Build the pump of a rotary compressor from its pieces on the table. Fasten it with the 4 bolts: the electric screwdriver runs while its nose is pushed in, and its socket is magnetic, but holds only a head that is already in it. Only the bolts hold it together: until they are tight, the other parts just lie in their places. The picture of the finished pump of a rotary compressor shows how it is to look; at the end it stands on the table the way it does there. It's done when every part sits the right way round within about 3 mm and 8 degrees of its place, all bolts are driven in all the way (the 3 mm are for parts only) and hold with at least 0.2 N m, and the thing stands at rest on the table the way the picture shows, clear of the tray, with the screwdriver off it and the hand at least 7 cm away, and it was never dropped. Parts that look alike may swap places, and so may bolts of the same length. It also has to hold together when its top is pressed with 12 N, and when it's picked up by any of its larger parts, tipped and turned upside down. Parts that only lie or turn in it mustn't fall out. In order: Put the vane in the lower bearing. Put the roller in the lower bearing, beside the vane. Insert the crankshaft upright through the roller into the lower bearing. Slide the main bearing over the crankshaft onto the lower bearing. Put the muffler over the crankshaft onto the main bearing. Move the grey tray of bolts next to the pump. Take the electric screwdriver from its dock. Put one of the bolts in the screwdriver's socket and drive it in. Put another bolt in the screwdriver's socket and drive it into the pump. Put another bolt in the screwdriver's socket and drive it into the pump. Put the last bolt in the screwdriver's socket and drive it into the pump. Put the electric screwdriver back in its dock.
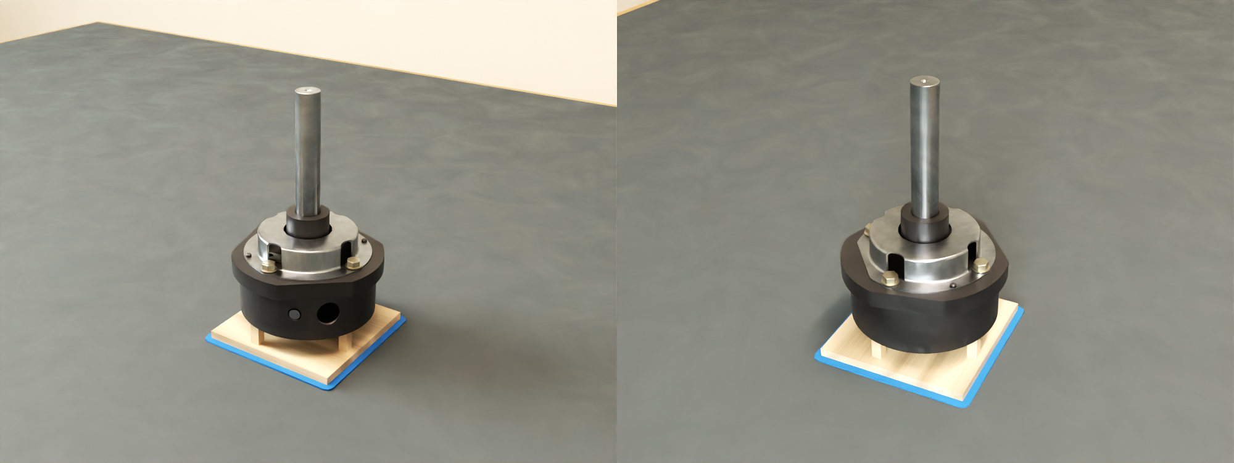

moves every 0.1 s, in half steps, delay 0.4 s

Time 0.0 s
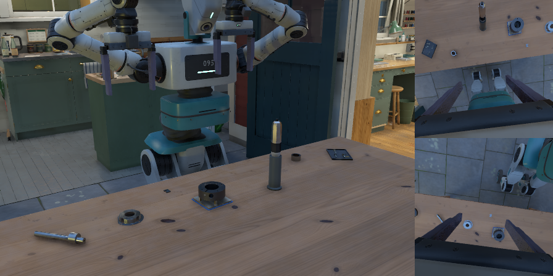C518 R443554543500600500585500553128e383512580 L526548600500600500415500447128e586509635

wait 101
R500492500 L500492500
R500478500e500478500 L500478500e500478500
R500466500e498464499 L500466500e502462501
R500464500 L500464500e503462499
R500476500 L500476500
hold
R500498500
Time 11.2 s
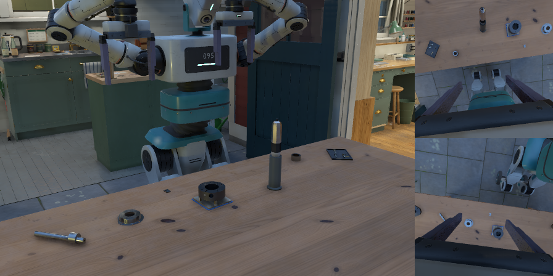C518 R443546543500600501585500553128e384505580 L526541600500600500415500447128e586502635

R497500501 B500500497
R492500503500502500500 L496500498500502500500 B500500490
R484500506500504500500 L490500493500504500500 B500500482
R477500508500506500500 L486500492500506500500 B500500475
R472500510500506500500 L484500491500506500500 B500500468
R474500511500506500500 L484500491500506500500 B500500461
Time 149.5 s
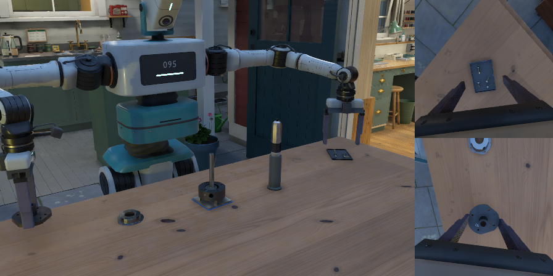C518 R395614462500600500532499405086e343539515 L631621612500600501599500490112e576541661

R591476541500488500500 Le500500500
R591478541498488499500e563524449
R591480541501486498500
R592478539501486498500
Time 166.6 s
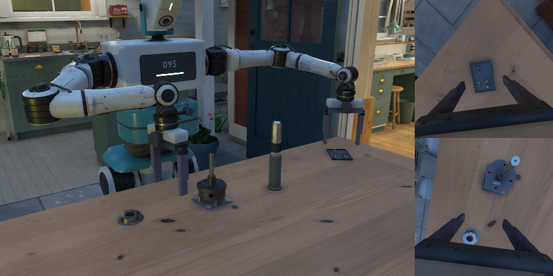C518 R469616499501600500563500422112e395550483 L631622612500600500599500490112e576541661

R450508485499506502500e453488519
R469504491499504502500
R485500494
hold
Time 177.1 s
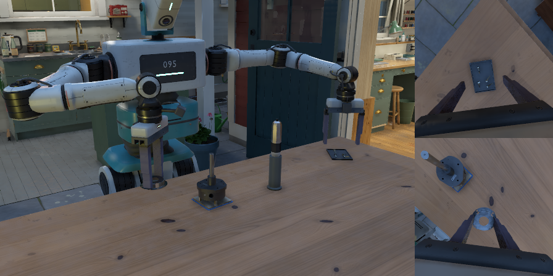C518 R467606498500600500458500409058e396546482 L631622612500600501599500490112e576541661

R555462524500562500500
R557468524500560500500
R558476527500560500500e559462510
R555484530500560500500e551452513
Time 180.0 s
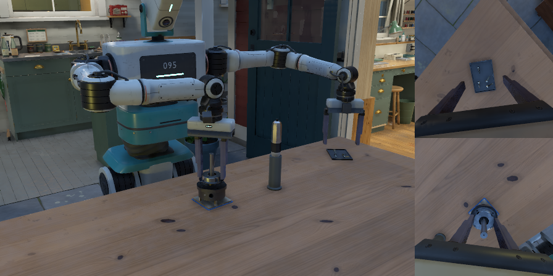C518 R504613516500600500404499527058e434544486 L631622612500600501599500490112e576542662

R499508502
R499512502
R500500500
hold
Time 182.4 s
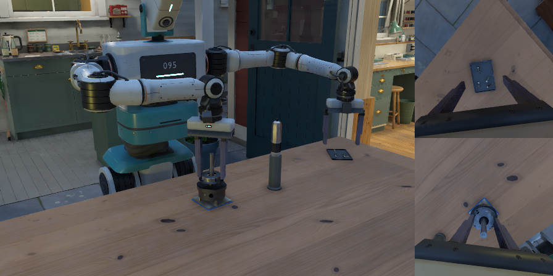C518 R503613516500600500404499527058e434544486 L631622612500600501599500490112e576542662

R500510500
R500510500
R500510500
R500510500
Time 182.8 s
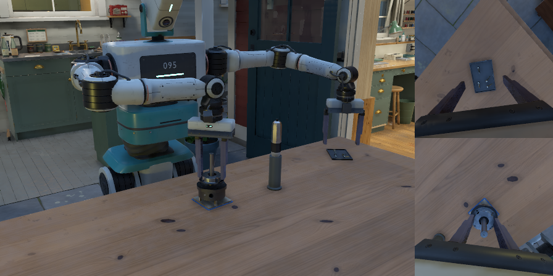C518 R504614516498600497404499527058e436543487 L631622612500600501599500490112e576542662

R500508500
R499508497
R499508497
hold
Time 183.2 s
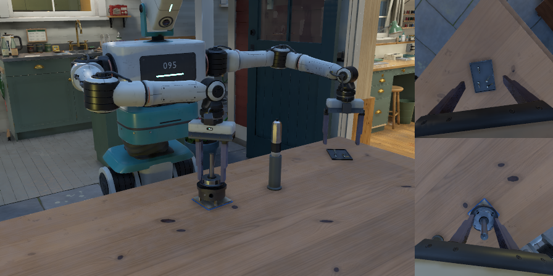C518 R504616516498600497404499527058e436544487 L631622612500600501599500490112e576542662

R500500500
hold
hold
hold
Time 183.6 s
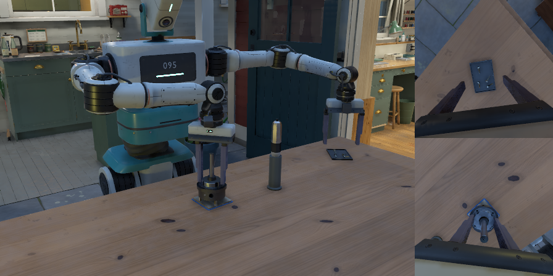C518 R504617516498600498404499527058e436545487 L631621612500600500599500490112e576542662

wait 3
R500504500
R500508500500502500500
R500510500
R500512500501504498500
R499510497
R499512497500504500500
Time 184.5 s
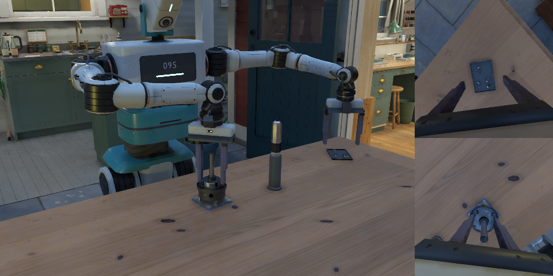C518 R504617516498600497404499527058e436545487 L631621612500600500599500490112e576542662

hold
R501512498499500502500
R501514498
R499514497500498500500
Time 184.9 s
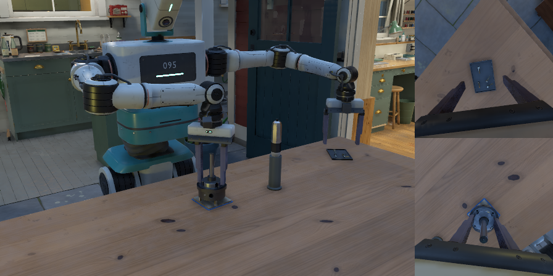C518 R504618516499600497404500528058e436546487 L631621612500600500599500490112e576542662

R499514497500496500500
R499514497500494500500
R499514497500492500500
hold
R499514497499494502500
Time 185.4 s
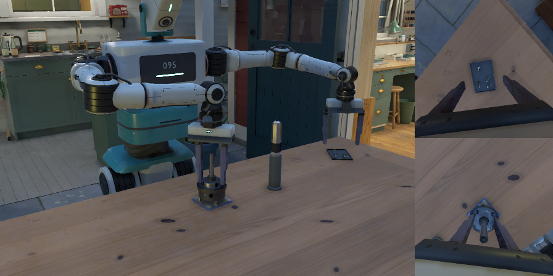C518 R504618516499600497404500528058e436545487 L631622612500600500599500490112e576542662

hold
hold
R499514497500496500500
hold
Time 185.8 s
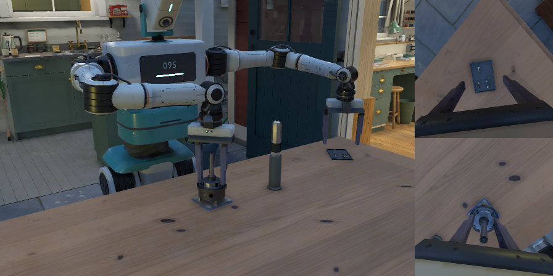C518 R504618516499600497403500526058e436546487 L631622612500600500599500490112e576542662

hold
R499514497500498500500
R499514497500500500500
R499514497500502500500
R499514497500504500500
R499514497500506500500
R501514498500506500500
R501514498500508500500
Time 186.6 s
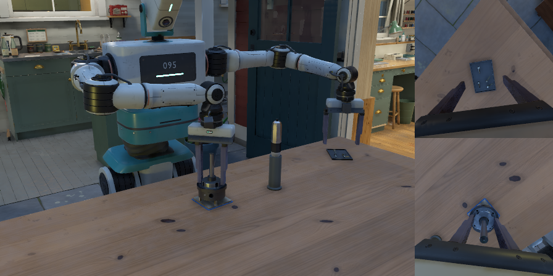C518 R504618516499600498403500525058e436546487 L631621612500600500599500490112e576542662

hold
hold
hold
hold
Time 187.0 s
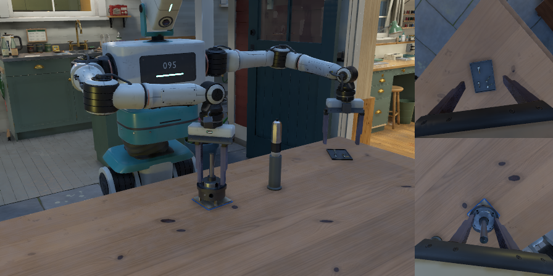C518 R504618516499600498404499527058e436546487 L631621612500600500599500490112e576542662

hold
Re497538503
hold
hold
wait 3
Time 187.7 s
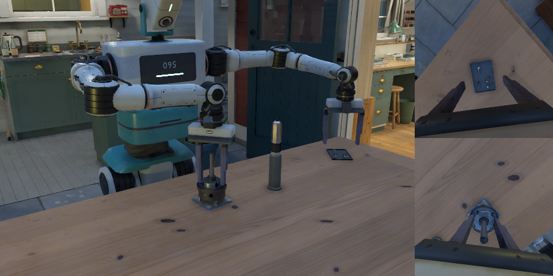C518 R504618516498600497404499528058e436549487 L631621612500600500599500490112e576541661

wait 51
R501510498
R501506498500502500520
R499506497500500500500
hold
hold
hold
hold
L500502500500500500486
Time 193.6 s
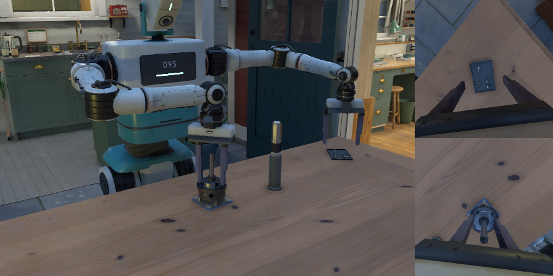C518 R504618516499600498404499527058e436550487 L631622612500600500599500490112e576542662

R500498500 L498526504
R500494496 L496554509500498500500
R498490488 L497556507
R494486482 L499536502
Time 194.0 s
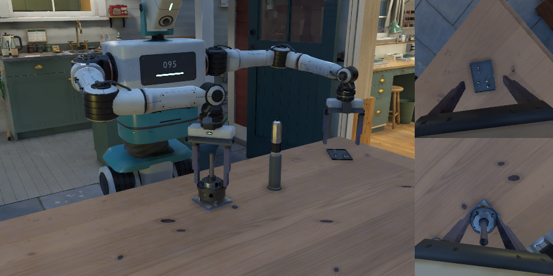C518 R503619516498600497404499528078e435550487 L631621612500600501599500490112e576542661

R492480477 L499518497
R491474475
R488472473
R479474472500498500500
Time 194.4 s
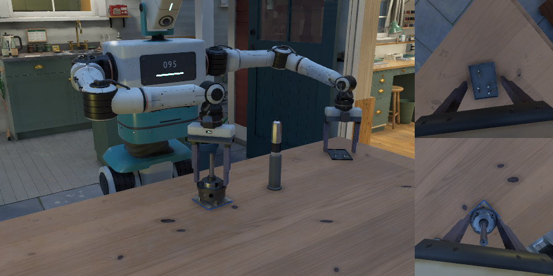C518 R503617514498600498404499528078e434549487 L631632613500600501600500491098e577542660

R467476471500496500500
R454482470500494500522
R453488473500492500500
R457494479502492501500
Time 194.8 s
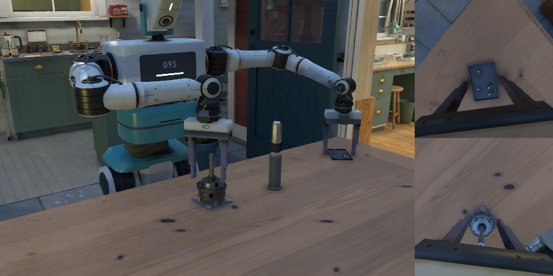C518 R500611508499600498404499527078e429546485 L631632613500600501600500491098e577542660

R472498488
hold
hold
hold
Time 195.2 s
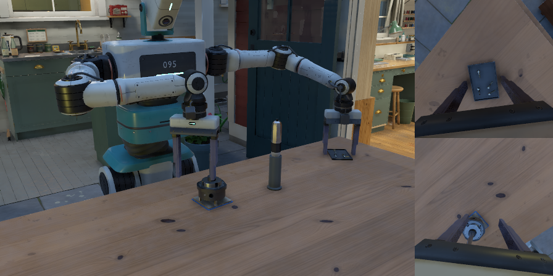C518 R491608503499600498403500523099e421544483 L631632613500600500600500491098e577542660

hold
hold
hold
hold
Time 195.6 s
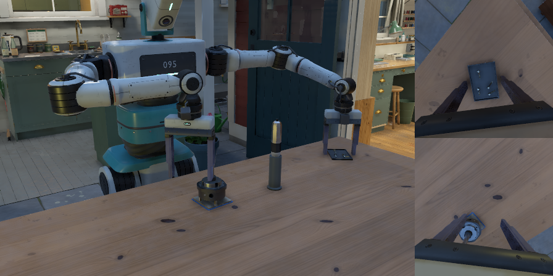C518 R489608502499600498402499522100e417544482 L631632613500600500600500491098e577542660

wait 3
L500498500
L501500498
L501506498
L498510499
L498508499
L500508500
L500510500
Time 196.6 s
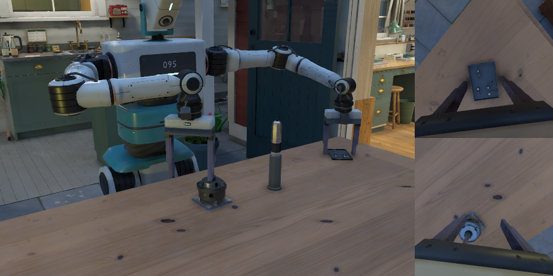C518 R489608502499600498402499522100e417544482 L631632612500600500600500491098e577542660

L500516500
L500502500
hold
hold
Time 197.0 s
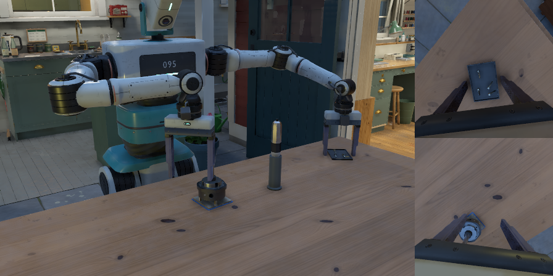C518 R489608502499600498402499522100e417544482 L631633612500600500600500491098e577542660

hold
hold
hold
L500502500500500500460
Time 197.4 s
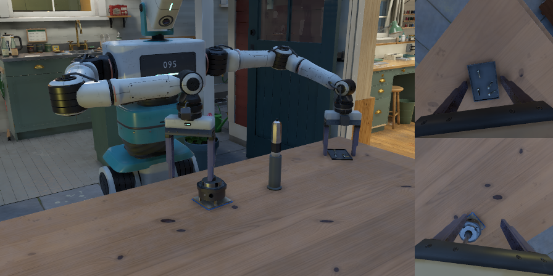C518 R489608502499600498402499522100e417544482 L631633612500600500600500491098e577543660

L500502500500498500460
L500502500500498500460
L500502500500500500460
L500502500500500500490
L500502500500500500490
L500502500500500500490
hold
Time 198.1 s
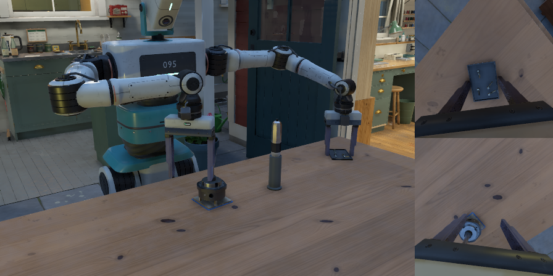C518 R489608502499600498402499522100e417544482 L631633612500600500600500492078e577543660

hold
hold
hold
hold
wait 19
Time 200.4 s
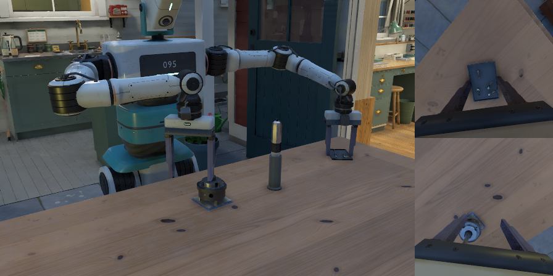C518 R489608502499600498402499522100e417544482 L631633612500600500600500491078e577543660

hold
R495500496 L499500502
R485498489500498500500 L499496502
R472498475500496500500 L499490502
R458498460500494500500 L497480501
R444496448500492500500 L489470495
R432494441503490499500 L479462487
